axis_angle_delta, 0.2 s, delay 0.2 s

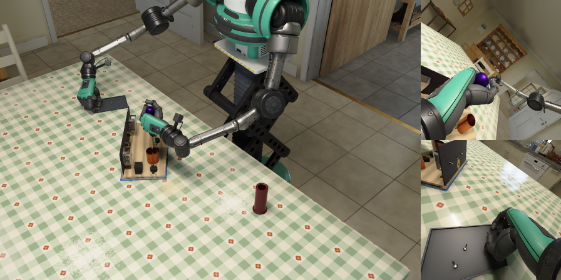R 554 -307 0, -16 24 -96, 75 66 4, 3, tips 18 34 107, 18 60 108, 7 44 74, -10 40 66, -21 39 60. L 461 48 198, -50 -86 8, -86 49 -13, 0, tips 35 -64 103, 20 -37 69, 6 -36 69, -9 -31 64, -22 -30 63. Base. Camera 989 1219 1069, -43 -64 -63, -83 56 -1

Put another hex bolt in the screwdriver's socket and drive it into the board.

right position: 0.0 0.0 0.0; gripper: 0.0; thumb: 0.0 0.5 0.0; index: 0.1 -0.4 0.0; middle: 0.0 0.0 0.0; ring: 0.0 0.0 0.0; little: 0.0 0.0 0.0
left position: 0.0 0.0 0.0; rotation: 0.60 -0.78 -0.19 0.3; thumb: -0.1 -0.1 0.0; index: 0.1 -0.8 -1.5; middle: 0.0 -0.7 -1.1; ring: -0.2 -1.0 -1.0; little: 0.0 -0.9 -1.5
base: 0.0 0.0 0.0
